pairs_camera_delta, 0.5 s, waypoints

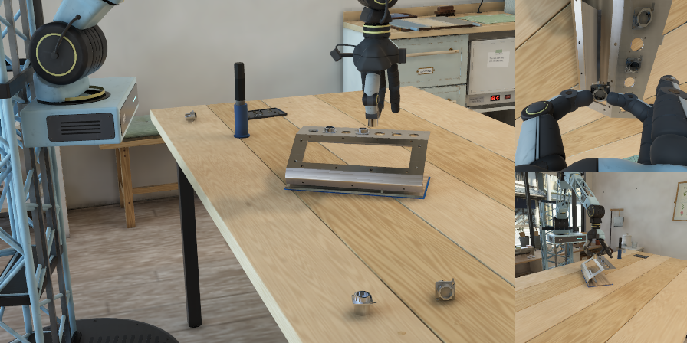R 267 -127 1715, 3 95 30, 31 -30 90, 21, tips 0 -25 158, 30 106 171, 0 19 160, -30 101 174. Camera 579, -3 -95 -31

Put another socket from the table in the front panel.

position x=+22 y=+1 z=+68 rotation rx=+0.1 ry=-1.1 rz=-0.1 grip=-15 thumb thumb_x=+0 thumb_y=+2 thumb_z=-1 index index_x=+0 index_y=+5 index_z=-4 middle middle_x=+0 middle_y=-5 middle_z=-2 ring ring_x=+0 ring_y=+0 ring_z=+0
